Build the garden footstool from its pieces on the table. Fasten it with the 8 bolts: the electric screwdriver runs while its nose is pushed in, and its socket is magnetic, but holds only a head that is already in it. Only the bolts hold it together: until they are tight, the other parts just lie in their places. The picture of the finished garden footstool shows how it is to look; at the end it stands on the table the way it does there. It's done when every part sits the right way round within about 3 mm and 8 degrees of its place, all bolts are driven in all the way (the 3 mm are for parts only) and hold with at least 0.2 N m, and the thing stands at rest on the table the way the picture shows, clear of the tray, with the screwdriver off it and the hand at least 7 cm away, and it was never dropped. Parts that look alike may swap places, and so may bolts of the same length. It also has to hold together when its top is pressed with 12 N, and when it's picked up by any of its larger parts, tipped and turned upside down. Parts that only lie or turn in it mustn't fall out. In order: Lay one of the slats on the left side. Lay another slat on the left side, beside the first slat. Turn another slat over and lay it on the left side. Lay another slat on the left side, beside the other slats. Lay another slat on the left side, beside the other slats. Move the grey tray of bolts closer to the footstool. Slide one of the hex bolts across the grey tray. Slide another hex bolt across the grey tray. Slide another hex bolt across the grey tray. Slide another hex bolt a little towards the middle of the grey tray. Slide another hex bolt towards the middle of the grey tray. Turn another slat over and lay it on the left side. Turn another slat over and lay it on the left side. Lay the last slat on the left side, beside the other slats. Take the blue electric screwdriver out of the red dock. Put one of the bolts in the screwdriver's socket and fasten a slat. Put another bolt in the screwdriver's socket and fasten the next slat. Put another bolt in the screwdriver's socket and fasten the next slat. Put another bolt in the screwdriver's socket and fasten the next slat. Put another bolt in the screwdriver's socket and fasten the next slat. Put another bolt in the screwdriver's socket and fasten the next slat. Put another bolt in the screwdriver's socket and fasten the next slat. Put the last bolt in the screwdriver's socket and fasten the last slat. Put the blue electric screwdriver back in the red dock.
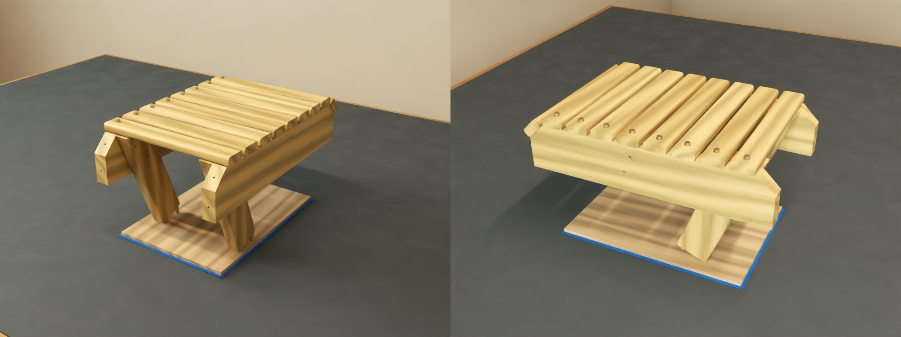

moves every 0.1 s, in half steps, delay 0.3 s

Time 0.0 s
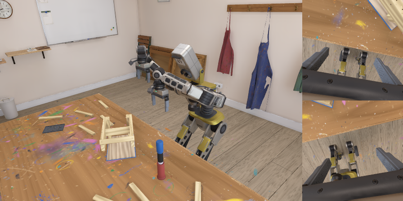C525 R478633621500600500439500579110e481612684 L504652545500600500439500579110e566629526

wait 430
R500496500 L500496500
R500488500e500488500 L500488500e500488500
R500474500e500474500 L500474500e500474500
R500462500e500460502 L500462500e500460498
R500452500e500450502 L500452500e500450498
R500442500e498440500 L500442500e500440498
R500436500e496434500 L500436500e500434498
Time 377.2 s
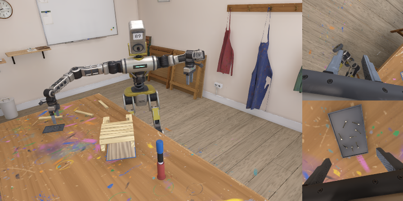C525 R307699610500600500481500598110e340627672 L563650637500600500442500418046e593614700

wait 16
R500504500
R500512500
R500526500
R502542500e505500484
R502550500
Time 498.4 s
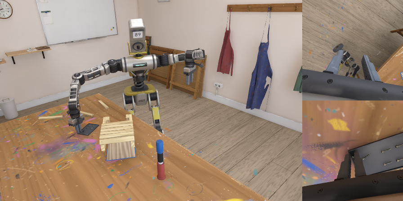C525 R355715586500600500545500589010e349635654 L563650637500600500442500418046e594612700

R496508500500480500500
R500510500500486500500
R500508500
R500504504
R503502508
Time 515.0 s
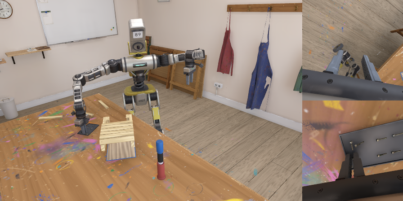C525 R365716585500600500534500594007e351637651 L563650637500600500442500418046e594612700

hold
hold
R500502500
hold
hold
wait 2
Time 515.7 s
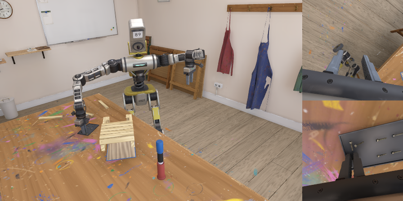C525 R365716585500600500534500594007e351637651 L563650637500600500442500418046e594612700

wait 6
R502500506500498500500
R505496514500494500500
R506496526500490500500
R508496533500488500500
R508500533500488500500
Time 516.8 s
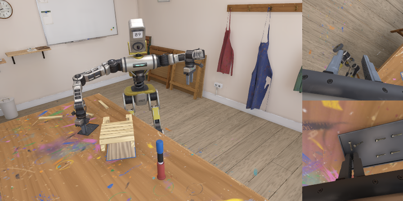C525 R366716586500600500533500595007e350637652 L563650637500600500442500418046e594612700

R506502524500492500500
R503504512500496500500
R502502504500498500506
hold
hold
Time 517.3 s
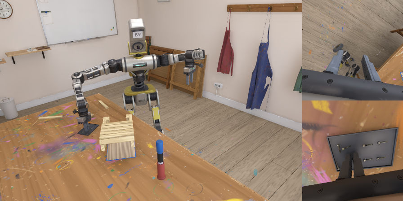C525 R367716593500600500524500597006e347634657 L563650637500600500442500418046e594612700

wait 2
R500494498
R500486496500502500500
R503480482500506500500
R507478461500510500503
R509482451500510500500e523502462
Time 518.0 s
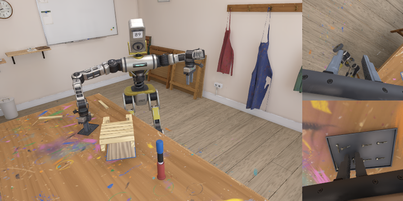C525 R367716593500600500523500597012e347634657 L563650637500600500442500418046e594612700

R509490453500510500497
R505496464500508500500
R504500476500506500500
R501498486
hold
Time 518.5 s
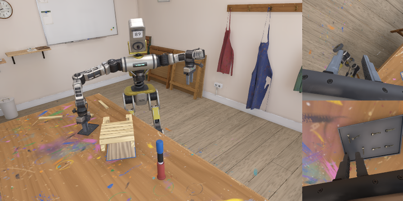C525 R369711584500600500531500595012e351635651 L563650637500600500442500418046e594611701

hold
R500502500500500500503
hold
R500500500500500500497
hold
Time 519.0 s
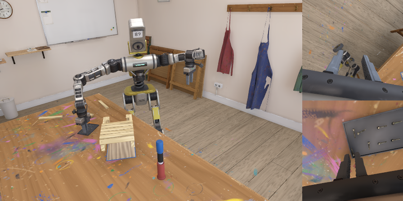C525 R369711581500600500533500594012e353636648 L563650637500600500442500418046e594611701

hold
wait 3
R500500502500500500503
hold
R500500500500500500497
hold
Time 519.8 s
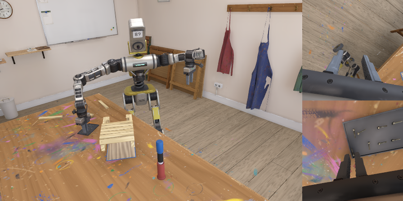C525 R369711581500600500533500594012e353636648 L563650637500600500442500418046e594611701

hold
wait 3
R500500500500500500503
hold
R500502500500500500497
hold
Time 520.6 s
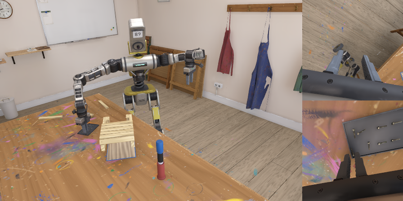C525 R369711581500600500533500594012e353636648 L563650637500600500442500418046e594611701

hold
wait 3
R500498500500500500503
hold
R500500500500500500497
hold
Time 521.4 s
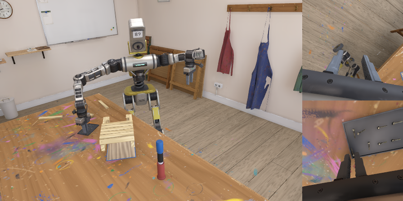C525 R369711581500600500533500594011e353636648 L563650637500600500442500418046e594611701

hold
R500500500
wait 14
R500504500
R502510500
R504516500
R506520500
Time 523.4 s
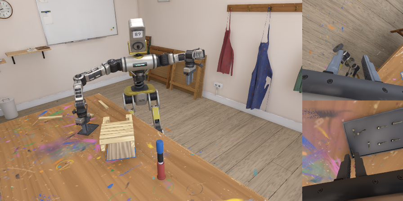C525 R369711581500600500533500594011e353636648 L563650637500600500442500418046e594611701

R504518500
R502514502
hold
R502502504
R503500508
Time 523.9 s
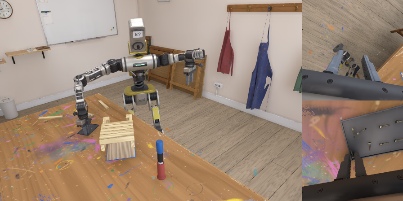C525 R370715581500600500533500594011e354637647 L563650637500600500442500418046e594611701

R503500510
R505500510
R505500510
R503500508
R500500506
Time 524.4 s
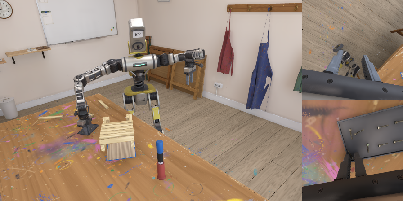C525 R371716582500600500533500594011e353637648 L563650637500600500442500418046e594611701

R502502502
R500504498
R500504498
hold
R500504500500500500497
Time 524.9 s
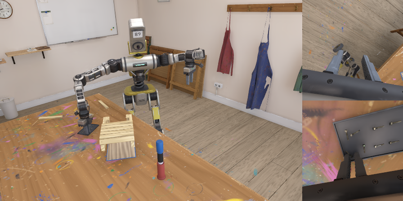C525 R372716584500600500533500594011e352637649 L563650637500600500442500418046e594611701

R500504500500500500508
hold
R498504502500500500497
hold
hold
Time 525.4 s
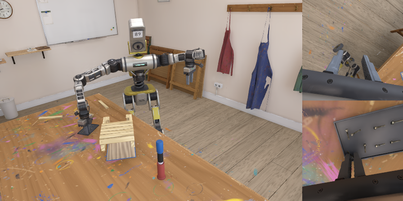C525 R372716584500600500534500594009e353637649 L564650637500600500442500418046e594611701

R500504500502500500500
hold
hold
R500504502500500500508
hold
